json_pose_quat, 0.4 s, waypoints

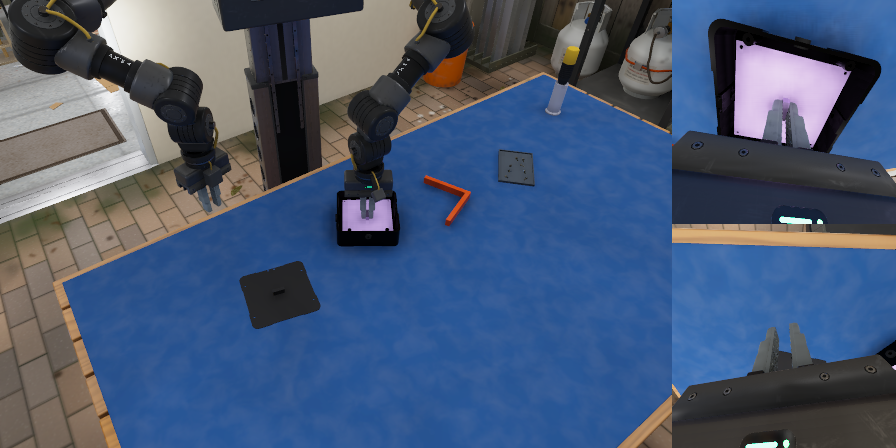R 420 -301 133, 0 0 -100, -50 87 0, 16. L 481 57 42, -2 1 -100, -34 -94 0, 7. Base. Camera 1304 -291 873, -68 22 -70, 33 95 -2
{"right": {"position": [0.420, -0.301, 0.133], "rotation": [0.001, 0.258, -0.966, -0.001], "gripper": 0.016}, "left": {"position": [0.481, 0.057, 0.042], "rotation": [0.004, -0.985, 0.171, 0.013], "gripper": 0.007}, "base": [0.000, 0.000, 0.000]}

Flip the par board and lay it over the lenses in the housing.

{"left": {"position": [0.481, 0.056, 0.035], "rotation": [0.001, -0.986, 0.169, -0.005], "gripper": 0.000}}
